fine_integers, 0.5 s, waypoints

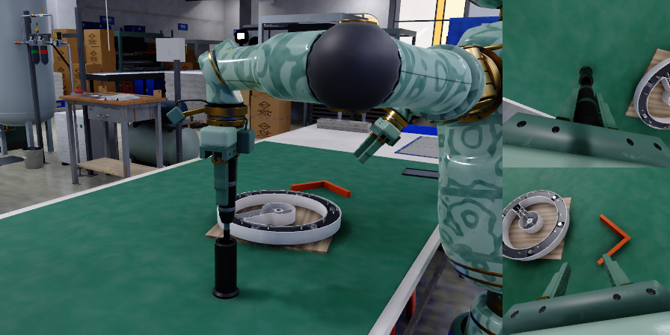R 488 -132 136, 45 45 -77, 71 -71 0, 60. L 341 489 185, 0 0 -100, 50 -87 0, 29. Base. Camera -213 941 417, 71 -66 -25, -67 -74 1
48847,-13212,13620,-25239,-10400,-9132,6001,34146,48857,18467,30352,8046,41,2933,0,0,0

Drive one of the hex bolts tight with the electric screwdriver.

48841,-13226,13621,-25242,-10402,-9133,6001,37659,45182,25340,30801,6425,-14,1933,-2,3,1
